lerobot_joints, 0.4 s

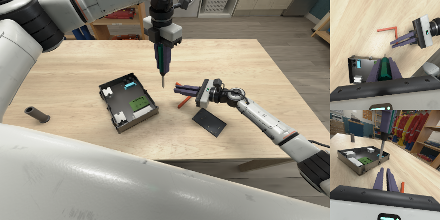R joints 46 24 -63 70 -57 36 -86, 564 61 104, 24 92 -31, 97 -22 10, 11. L joints 92 24 -84 74 -90 97 20, 551 129 231, 1 -1 -100, -50 -87 0, 29. Torso joints 373. Base. Camera 138 17 569, 53 13 -84, 24 -97 0
{"right_j1.pos": 45.8, "right_j2.pos": 24.0, "right_j3.pos": -63.1, "right_j4.pos": 69.8, "right_j5.pos": -57.4, "right_j6.pos": 36.4, "right_j7.pos": -86.2, "right_grip.pos": 9, "left_j1.pos": 92.4, "left_j2.pos": 23.6, "left_j3.pos": -84.0, "left_j4.pos": 73.8, "left_j5.pos": -90.2, "left_j6.pos": 96.7, "left_j7.pos": 20.4, "left_grip.pos": 23, "t1.pos": 373.5, "forward.pos": 0.0, "left.pos": 0.0, "turn_left.pos": 0.0}

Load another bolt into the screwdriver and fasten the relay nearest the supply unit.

{"right_j1.pos": 54.0, "right_j2.pos": 31.9, "right_j3.pos": -74.8, "right_j4.pos": 79.8, "right_j5.pos": -70.8, "right_j6.pos": 34.4, "right_j7.pos": -75.9, "right_grip.pos": 9, "left_j1.pos": 87.5, "left_j2.pos": 36.4, "left_j3.pos": -83.9, "left_j4.pos": 95.6, "left_j5.pos": -91.5, "left_j6.pos": 94.5, "left_j7.pos": 29.2, "left_grip.pos": 0, "t1.pos": 378.1, "forward.pos": -0.1, "left.pos": 0.0, "turn_left.pos": 0.0}
